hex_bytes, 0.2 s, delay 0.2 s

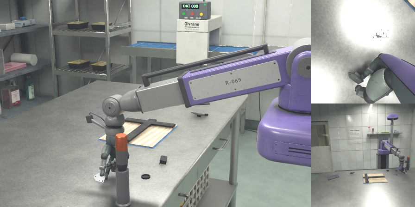R -172 627 1303, -30 73 -61, 33 68 65, 2, tips 15 32 122, 16 63 122, 6 36 87, -9 31 79, -18 32 70. Base. Camera 652, 0 28 96, 100 1 0

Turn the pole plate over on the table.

800800800800800800FFF80184180080D7BD7F7800800800800800800800800800800800800
